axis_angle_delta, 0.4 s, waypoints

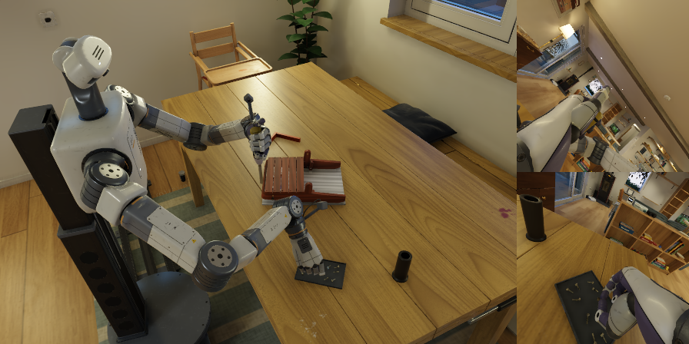R 603 -336 27, 21 1 -98, 7 -100 1, 0, tips 18 38 105, 19 51 107, 6 45 63, -10 42 56, -21 41 51. L 446 -130 410, -71 -67 20, -70 67 -23, 0, tips 66 -95 79, 22 -52 89, 5 -47 84, -12 -44 80, -30 -49 77. Base. Camera 323 -1036 1037, 13 77 -63, 97 -23 -7

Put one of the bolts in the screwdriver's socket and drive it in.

right position: -0.1 0.0 0.5; thumb: 0.1 0.5 -0.2; index: 0.1 -0.6 -0.3; middle: 0.0 0.0 0.1; ring: 0.0 0.0 0.0; little: 0.0 0.0 0.0
left position: 0.0 0.0 0.0; rotation: 0.54 -0.84 0.00 0.3; thumb: -0.1 0.0 0.1; index: 0.0 0.2 -0.4; middle: 0.0 0.1 -0.5; ring: 0.0 0.0 -0.3; little: 0.0 0.0 0.0
base: 0.0 0.0 0.0
